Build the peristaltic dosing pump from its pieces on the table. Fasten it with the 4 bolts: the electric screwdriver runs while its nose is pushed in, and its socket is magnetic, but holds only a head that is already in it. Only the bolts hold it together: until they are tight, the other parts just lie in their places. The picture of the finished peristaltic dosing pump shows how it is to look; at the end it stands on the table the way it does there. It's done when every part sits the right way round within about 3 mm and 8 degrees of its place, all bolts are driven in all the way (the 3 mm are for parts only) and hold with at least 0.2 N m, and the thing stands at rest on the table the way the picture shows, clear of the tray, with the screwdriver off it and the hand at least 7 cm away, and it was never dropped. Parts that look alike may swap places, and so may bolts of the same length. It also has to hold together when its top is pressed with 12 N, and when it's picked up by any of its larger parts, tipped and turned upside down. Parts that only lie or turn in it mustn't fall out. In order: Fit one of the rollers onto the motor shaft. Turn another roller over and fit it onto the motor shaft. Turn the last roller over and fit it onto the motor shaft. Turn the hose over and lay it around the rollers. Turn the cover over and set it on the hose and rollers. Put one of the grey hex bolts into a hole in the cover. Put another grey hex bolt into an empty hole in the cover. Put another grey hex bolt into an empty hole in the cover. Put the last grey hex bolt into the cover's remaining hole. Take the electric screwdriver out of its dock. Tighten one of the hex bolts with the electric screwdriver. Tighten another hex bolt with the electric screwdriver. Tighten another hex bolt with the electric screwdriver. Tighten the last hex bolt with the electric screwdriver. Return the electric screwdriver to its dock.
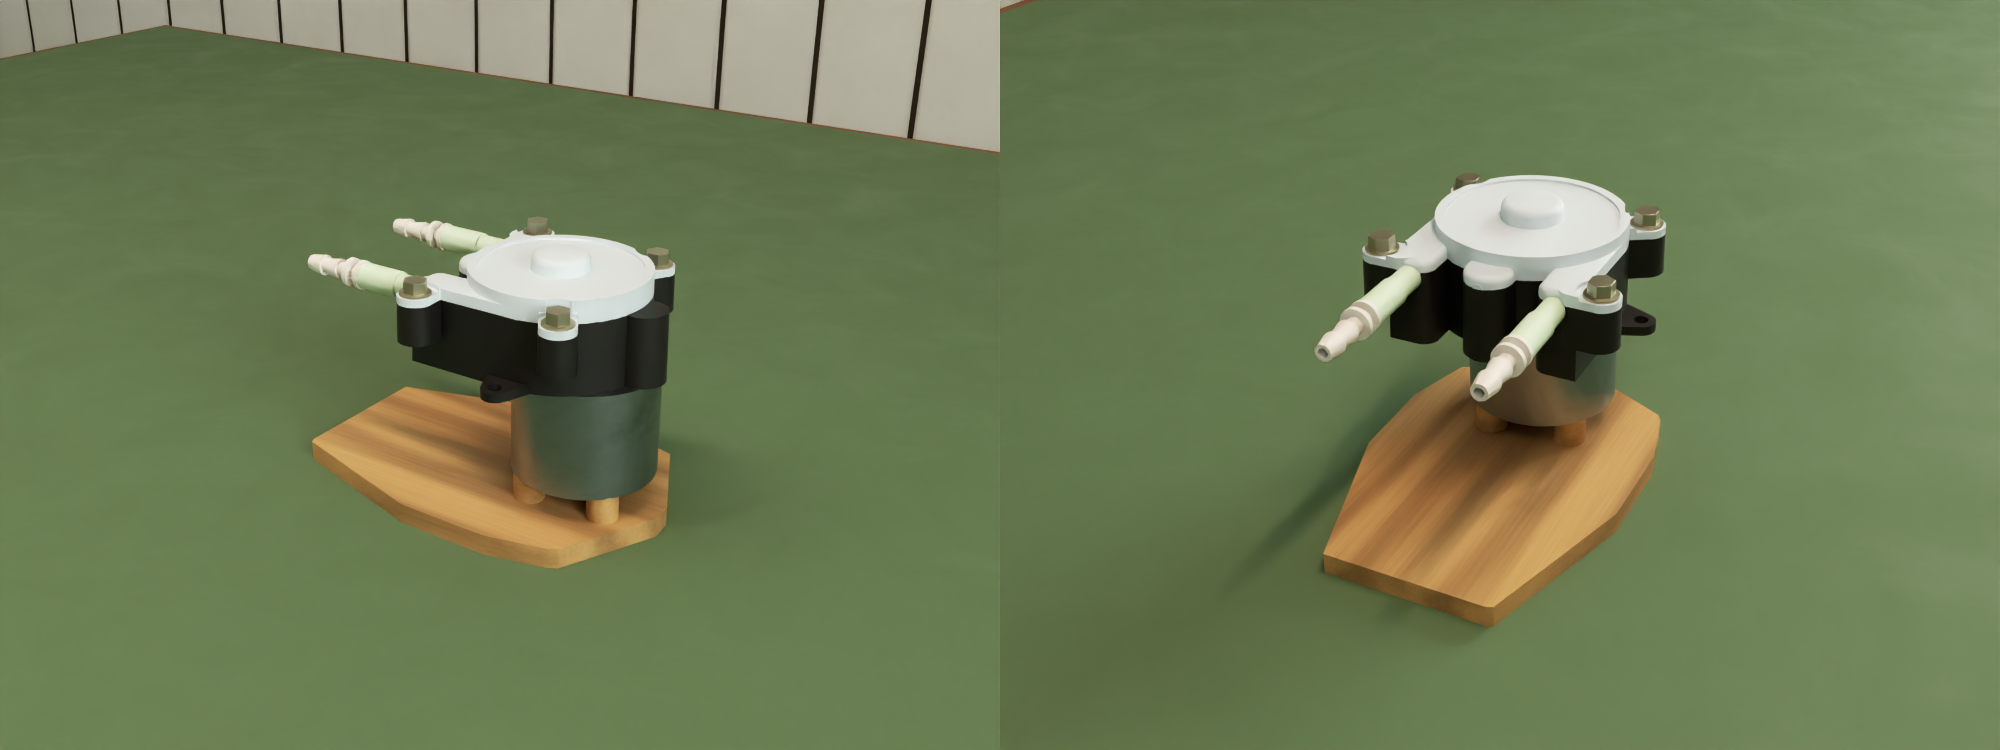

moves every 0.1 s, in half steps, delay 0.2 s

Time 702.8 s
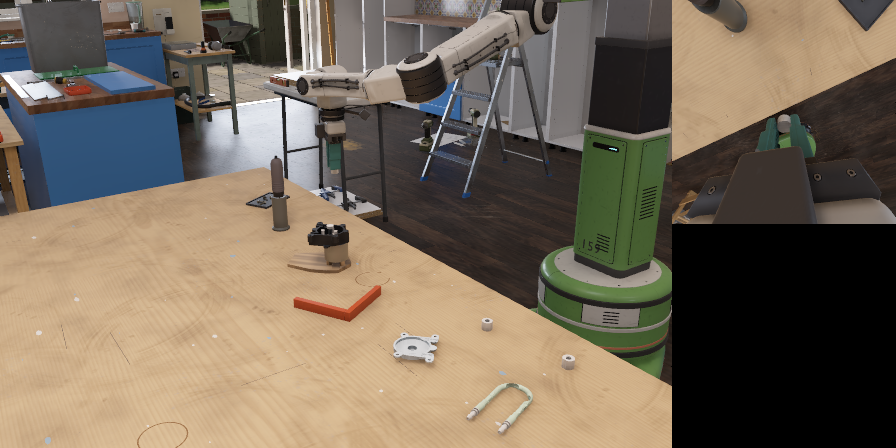C521 R493629698499600500476500597019e544561633

B519526499
B524531499
B528537499
B531542499
B534545500
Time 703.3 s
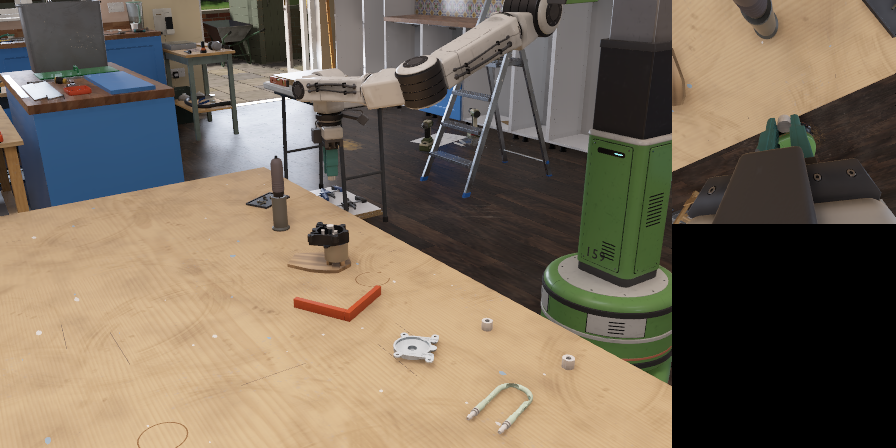C521 R491629681499600500476500597019e542561618

B536547500
B536549499
B536549499
B535547499
R500500500 B534545499
